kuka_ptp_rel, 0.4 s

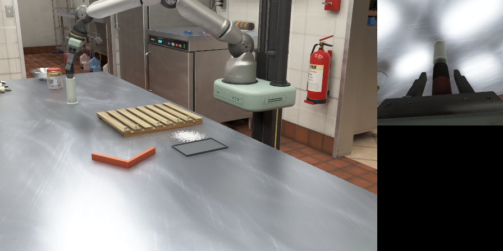R joints 11 51 -20 59 17 53 -5, 736 -262 166, 31 -14 -94, 41 91 0, 60. Torso joints 447. Base. Camera 1147 1540 455, -46 -84 -30, -88 48 0

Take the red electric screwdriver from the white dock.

PTP_REL {A1 0.05, A2 0.52, A3 0.27, A4 1.03, A5 0.15, A6 -1.54, A7 -0.25}
